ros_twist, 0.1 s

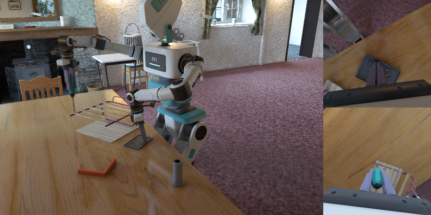R 577 -219 1037, 1 -1 -100, -87 -50 0, 28. L 340 160 778, -15 9 -98, 53 85 0, 2. Base. Camera 1086 1335 1477, -56 -76 -35, -80 60 -2

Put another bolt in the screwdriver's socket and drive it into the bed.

right_twist: {linear: {x: 0.017, y: -0.010, z: 0.010}, angular: {x: 0.00, y: 0.00, z: 0.00}}
right_gripper: {position: 0.000}
left_twist: {linear: {x: 0.000, y: 0.000, z: 0.000}, angular: {x: 0.00, y: 0.00, z: 0.00}}
left_gripper: {position: 0.000}
cmd_vel: {linear: {x: 0.000, y: 0.000}, angular: {z: 0.00}}
